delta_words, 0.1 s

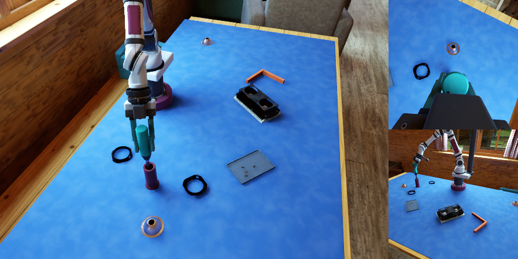R -141 619 548, 4 90 -43, -100 0 -9, 33. Camera 814, 0 71 71, 100 0 0

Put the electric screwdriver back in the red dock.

R down 32 tipaway 0 close 33
